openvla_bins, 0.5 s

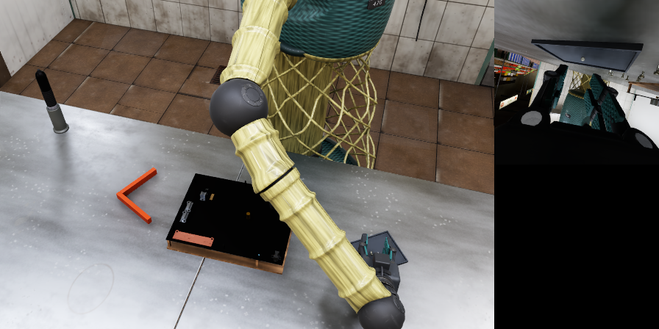R 301 198 1113, 19 -38 90, -98 -16 14, 42. Base. Camera 1762, 0 -69 -73

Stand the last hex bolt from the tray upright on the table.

129 130 131 131 125 124 95 128 128 128
